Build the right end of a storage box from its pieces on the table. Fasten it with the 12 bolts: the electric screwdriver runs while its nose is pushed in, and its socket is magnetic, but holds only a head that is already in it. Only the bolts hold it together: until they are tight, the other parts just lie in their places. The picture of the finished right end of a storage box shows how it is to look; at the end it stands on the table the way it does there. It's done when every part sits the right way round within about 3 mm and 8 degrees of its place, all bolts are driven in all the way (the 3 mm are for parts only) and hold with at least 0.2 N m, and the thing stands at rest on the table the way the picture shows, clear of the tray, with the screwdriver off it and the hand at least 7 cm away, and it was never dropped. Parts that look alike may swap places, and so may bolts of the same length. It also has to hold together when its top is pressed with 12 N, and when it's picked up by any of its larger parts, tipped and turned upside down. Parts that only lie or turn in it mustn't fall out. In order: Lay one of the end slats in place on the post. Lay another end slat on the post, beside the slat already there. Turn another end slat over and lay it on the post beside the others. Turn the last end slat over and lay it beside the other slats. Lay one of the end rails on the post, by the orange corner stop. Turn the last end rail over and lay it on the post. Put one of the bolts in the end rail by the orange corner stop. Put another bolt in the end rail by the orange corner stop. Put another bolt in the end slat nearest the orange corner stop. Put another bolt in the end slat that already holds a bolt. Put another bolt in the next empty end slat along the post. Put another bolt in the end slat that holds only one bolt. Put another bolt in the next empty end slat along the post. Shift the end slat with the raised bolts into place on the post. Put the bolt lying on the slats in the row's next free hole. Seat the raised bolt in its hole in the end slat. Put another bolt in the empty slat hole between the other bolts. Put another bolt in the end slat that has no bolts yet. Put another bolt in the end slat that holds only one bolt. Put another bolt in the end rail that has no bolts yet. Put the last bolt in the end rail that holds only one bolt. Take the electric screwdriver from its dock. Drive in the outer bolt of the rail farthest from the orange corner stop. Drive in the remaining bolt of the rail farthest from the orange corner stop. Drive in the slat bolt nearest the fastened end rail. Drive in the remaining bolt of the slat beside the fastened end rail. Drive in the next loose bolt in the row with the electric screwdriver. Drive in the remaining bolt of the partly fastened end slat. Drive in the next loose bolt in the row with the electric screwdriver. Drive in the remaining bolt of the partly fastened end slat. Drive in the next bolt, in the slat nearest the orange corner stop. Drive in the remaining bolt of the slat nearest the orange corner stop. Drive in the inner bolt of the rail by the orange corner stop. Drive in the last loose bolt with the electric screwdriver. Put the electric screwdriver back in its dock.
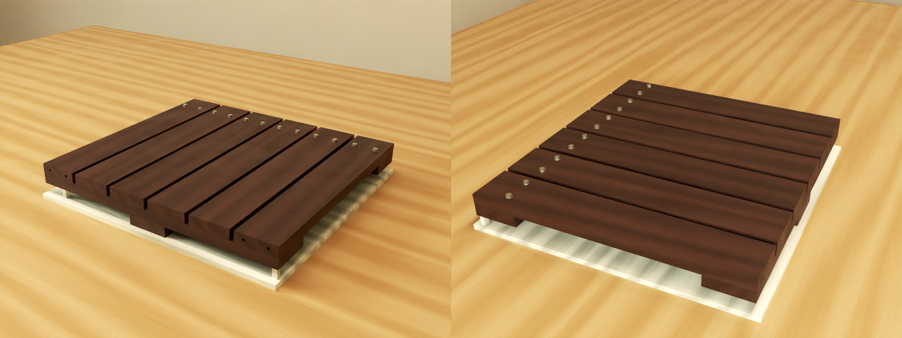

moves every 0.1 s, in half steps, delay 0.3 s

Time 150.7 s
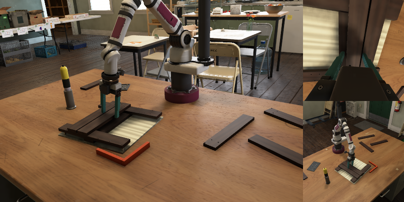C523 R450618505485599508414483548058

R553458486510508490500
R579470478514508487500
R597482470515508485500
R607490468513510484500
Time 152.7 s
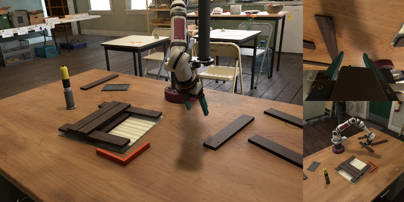C523 R543608476531585543424495565062

R576530474507508483500
R545532486
R515530494500504496500
R501518498
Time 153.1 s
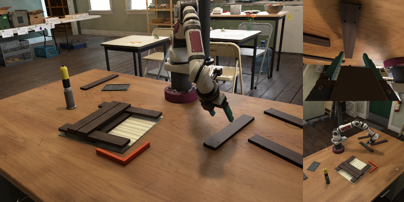C523 R562612470542578547427498568062

hold
hold
R500500500
hold
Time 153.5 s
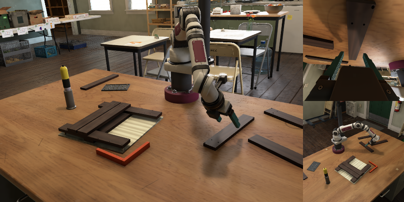C523 R564616469544577547428500569062

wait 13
R500504500
R499514502
R498528503
R498538503
R498538503
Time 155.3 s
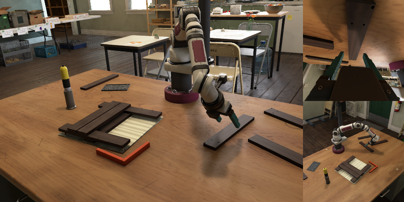C523 R564617469544577547428500569062

R499530502
R500520500
hold
hold
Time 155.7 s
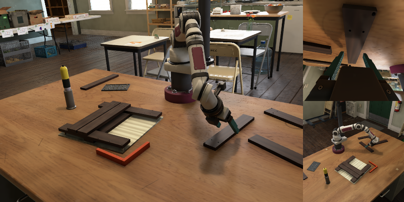C523 R563624470544576547428500569062

R500500500500500500460
R500500500500500500460
R500500500500500500460
R500500500500500500490
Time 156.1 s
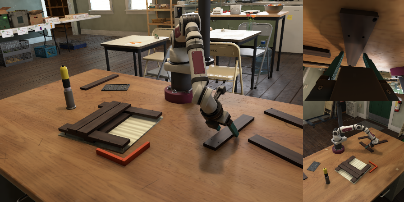C523 R563626470544577547428500569062

R500500500500500500490
R500500500500500500490
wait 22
R500494500
R501480498499500502500
R501462498494502506500
R500438496489506512500
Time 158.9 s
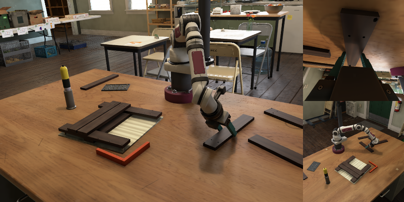C523 R563626470544577547428500569047

R498420495483508518500
R498416492478510522500
R496420491476510526500
R497426489477512529500
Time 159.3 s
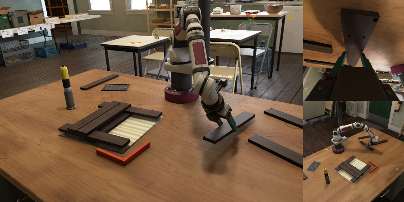C523 R563616469541582540430500571047

R497432489477512529500
R499438490477512529500
R498442492478512531500
R496448491480512532500
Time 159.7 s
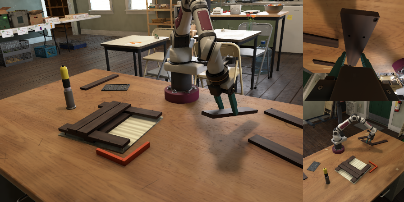C523 R563600467527594522436500577047

R495452488478512531500
R494458490481512530500
R494462490481512530500
R496466491480512532500
